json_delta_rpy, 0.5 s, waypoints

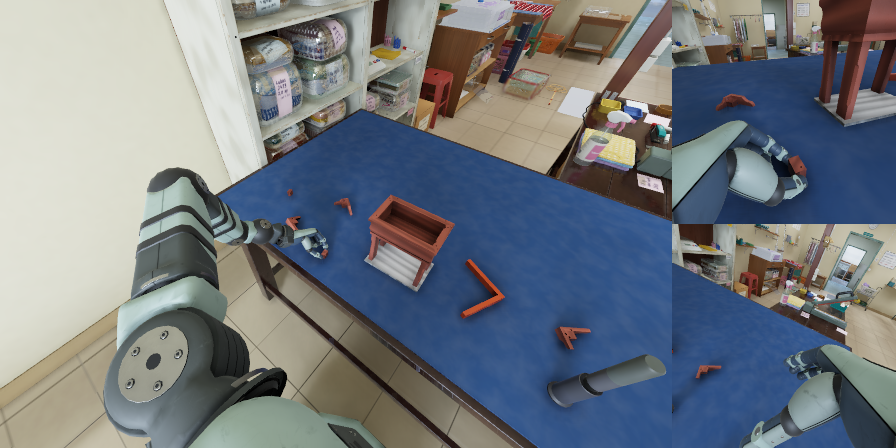R 522 -504 1083, 0 50 -87, 100 0 0, 81, tips 13 -10 103, 18 89 104, 3 89 105, -11 90 102. L 461 386 773, 10 -70 -71, -99 -15 0, 8, tips 13 -24 104, 13 -52 105, 6 -37 54, -9 -36 47. Base. Head 39 48. Camera 115 50 1439, 52 42 -74, 63 -77 0

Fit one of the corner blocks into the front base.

{"right": {"position": {"x": -0.4, "y": 0.2, "z": 0.6}, "rotation": {"roll": 0.0, "pitch": -0.1, "yaw": 0.0}}, "left": {"position": {"x": -1.0, "y": 0.0, "z": 13.4}, "rotation": {"roll": 1.1, "pitch": -0.9, "yaw": -1.2}, "grip": 0.00, "thumb": {"thumb_x": -0.2, "thumb_y": -2.6, "thumb_z": -0.5}, "index": {"index_x": -0.2, "index_y": 2.2, "index_z": -0.8}, "middle": {"middle_x": -0.5, "middle_y": 0.1, "middle_z": 4.0}, "ring": {"ring_x": 0.0, "ring_y": 1.2, "ring_z": 3.9}}, "base": {"forward": 0.0, "left": -0.1, "turn_left": 0.0}}
